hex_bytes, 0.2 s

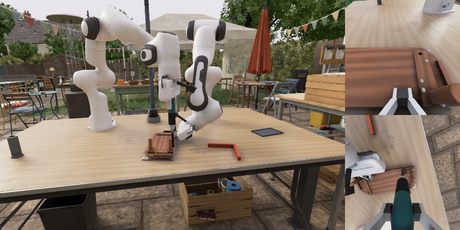R -10 149 748, 2 100 0, -27 1 -96, 31. L 0 346 916, -85 52 8, 10 1 99, 0. Camera 380, -1 25 97, 100 3 0

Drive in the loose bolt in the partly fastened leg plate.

8027FD7F8800800800BAE800800800800800800FFB
